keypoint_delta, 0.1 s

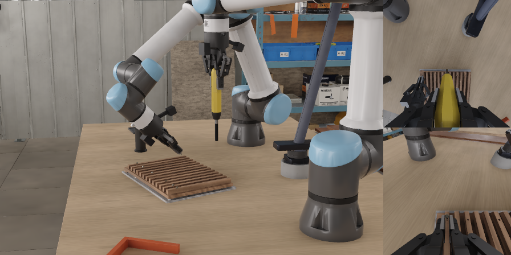R -57 472 1724, 62 70 36, 50 1 -87, 6. L 76 236 1638, 2 100 1, 50 0 -86, 29. Camera 539, 0 23 97, 100 0 0

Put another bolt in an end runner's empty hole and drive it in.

R500503500502500496497500504 L500499500495500508505500492
